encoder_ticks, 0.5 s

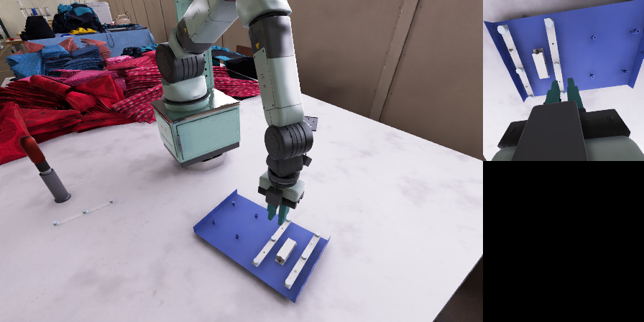R joints -9 51 -9 104 12 28 61, 473 -16 87, -2 -3 -100, -93 -37 3, 18. Camera 772 -309 553, -69 44 -58, 56 83 -3
1941,2623,1944,3232,2182,2365,2746,18

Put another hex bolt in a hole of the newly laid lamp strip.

1741,2599,1912,3290,2131,2428,2818,24
